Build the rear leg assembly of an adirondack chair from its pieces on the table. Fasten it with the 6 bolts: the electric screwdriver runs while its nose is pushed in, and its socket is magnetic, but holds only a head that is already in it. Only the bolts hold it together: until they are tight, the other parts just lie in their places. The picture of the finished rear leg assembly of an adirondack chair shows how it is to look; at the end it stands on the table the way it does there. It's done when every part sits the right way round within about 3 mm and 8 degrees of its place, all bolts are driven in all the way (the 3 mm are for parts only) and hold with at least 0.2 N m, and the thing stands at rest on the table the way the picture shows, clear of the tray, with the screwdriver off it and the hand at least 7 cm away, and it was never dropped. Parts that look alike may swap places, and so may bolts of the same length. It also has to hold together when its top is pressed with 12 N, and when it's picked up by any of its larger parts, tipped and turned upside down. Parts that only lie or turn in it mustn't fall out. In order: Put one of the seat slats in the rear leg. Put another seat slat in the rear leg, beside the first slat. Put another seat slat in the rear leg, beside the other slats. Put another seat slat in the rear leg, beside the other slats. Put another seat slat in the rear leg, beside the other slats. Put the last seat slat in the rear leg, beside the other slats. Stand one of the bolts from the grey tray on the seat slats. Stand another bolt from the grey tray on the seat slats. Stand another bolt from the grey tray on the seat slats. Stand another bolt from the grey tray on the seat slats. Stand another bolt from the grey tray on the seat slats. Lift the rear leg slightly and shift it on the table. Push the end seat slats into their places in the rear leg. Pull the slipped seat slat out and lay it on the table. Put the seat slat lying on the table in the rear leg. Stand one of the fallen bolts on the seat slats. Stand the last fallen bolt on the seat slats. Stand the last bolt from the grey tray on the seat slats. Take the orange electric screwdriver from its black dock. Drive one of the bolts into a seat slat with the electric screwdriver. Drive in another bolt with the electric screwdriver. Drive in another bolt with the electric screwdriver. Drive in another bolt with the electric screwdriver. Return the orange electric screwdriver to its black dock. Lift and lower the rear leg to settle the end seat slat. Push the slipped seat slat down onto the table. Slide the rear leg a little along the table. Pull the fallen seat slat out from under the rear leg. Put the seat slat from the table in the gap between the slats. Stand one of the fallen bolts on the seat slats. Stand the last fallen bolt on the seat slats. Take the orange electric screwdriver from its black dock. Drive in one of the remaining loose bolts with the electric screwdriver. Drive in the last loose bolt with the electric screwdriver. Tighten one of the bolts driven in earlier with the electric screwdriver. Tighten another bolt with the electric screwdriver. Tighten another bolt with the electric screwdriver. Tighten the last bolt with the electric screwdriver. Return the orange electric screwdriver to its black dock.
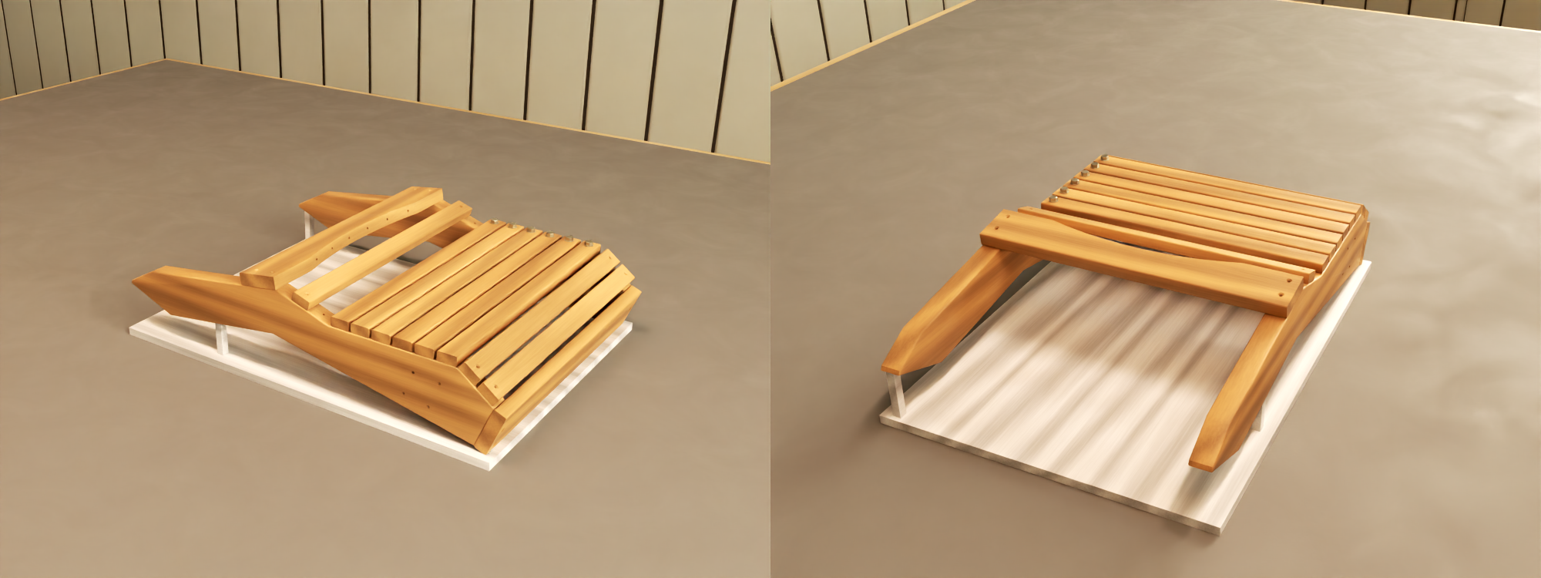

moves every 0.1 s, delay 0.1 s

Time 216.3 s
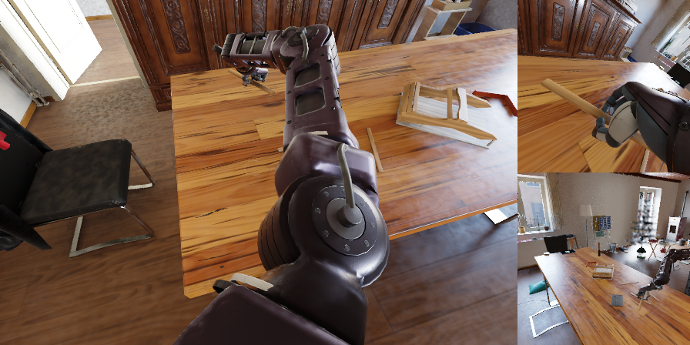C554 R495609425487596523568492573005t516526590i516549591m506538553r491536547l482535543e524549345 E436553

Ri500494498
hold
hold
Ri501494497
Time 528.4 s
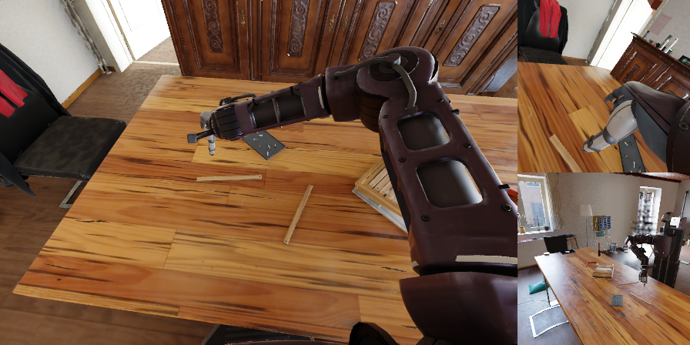C554 R468609358472595512464479591053t513495604i513584605m505537563r492534555l482533550e548544315 E496553

hold
hold
hold
hold
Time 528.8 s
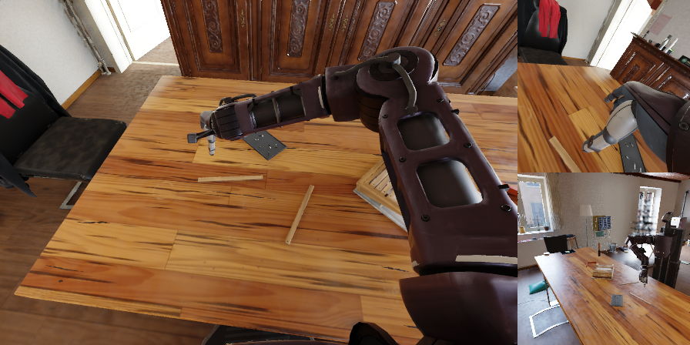C554 R468609358472595512464479591053t513495604i513584605m505537563r492534555l482533550e546544315 E496553

hold
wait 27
R500500499t500505498i500493496
R500502499500501500500t500510493i500488488
R503508498499503500500t500513487i500488486
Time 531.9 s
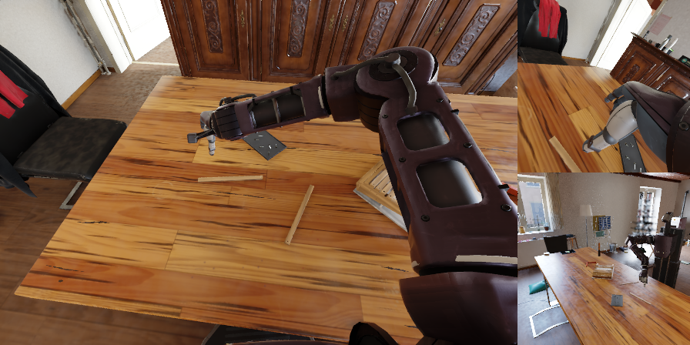C554 R468609358472595512464479591051t513496604i513582605m505537563r492534555l482533550e546544315 E496553

R507516498498506500500t500510488i500491490
R511526496496509500500t500510492i501490496
R514535495495511500500t501509497i502489499
R515541493494513500500t501510499i501494500e501526500
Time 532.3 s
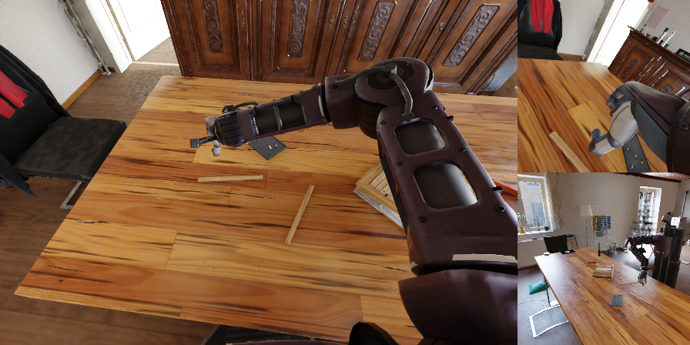C554 R470615358473596511471481594029t513510592i513567592m505537563r492534555l482533550e547549315 E496553

R516542494495514500500t501504500i501495500
R516541494495513500500t500501500i500497500
R515538496496512500500e500526496
R511536496496509500500t500501500
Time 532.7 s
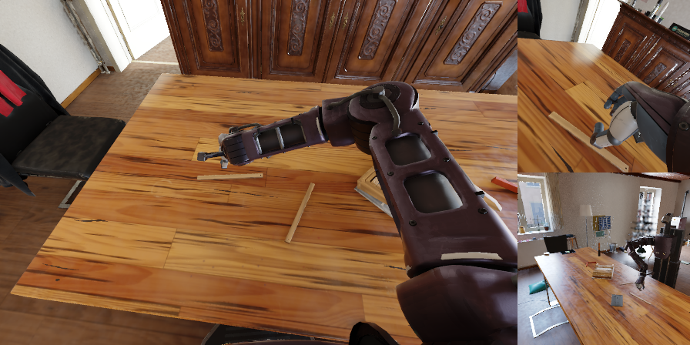C554 R476628356474596508488488599017t514518591i514558592m505537563r492534555l482533550e548557315 E496553

R506532497498505500500t500504500i500499500
R502527498t500502499i500497499
R500520500t500507497i501492497m500500498r500500498l500500498
R499513500t501511496i502488495m500500497
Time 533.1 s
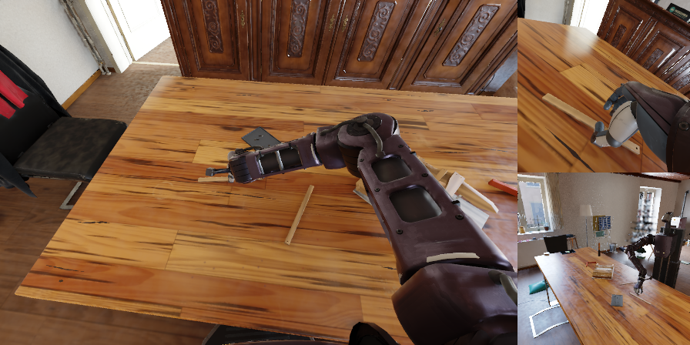C554 R480644355475597507496492600014t514520591i514557592m505537563r492534555l482533550e547569313 E496553

Rt501501501i500502501m500500501r500500501l500500501e501511497
R499502499t500497502m500500502l500500501
Rm500500502
hold
